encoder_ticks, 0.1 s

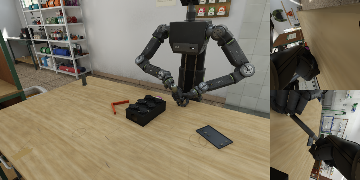R joints 43 20 -75 93 29 -27 -43, 510 105 93, 76 22 -62, -25 97 4, 0, tips 30 53 86, 16 29 61, 5 26 63, -7 22 60, -18 23 59. L joints -2 43 -50 109 -21 -14 -19, 408 103 4, 85 2 -53, -2 100 0, 0, tips 14 -34 90, 16 -45 91, 5 -37 57, -8 -35 50, -18 -34 45. Torso joints 751. Base. Camera 1338 426 577, -72 -55 -42, -59 81 -5
2535,2273,1192,3107,2374,1735,1559,0,30,53,86,16,29,61,5,26,63,-7,22,60,-18,23,59,2030,2539,1479,3294,1813,1890,1829,0,14,-34,90,16,-45,91,5,-37,57,-8,-35,50,-18,-34,45,751,0,0,2048

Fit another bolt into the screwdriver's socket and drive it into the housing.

2537,2273,1192,3108,2376,1733,1560,0,29,55,85,17,37,46,4,38,47,-8,37,45,-19,34,38,2030,2539,1478,3294,1813,1888,1828,0,16,-40,87,17,-40,88,5,-37,55,-9,-35,49,-18,-34,44,751,0,0,2048
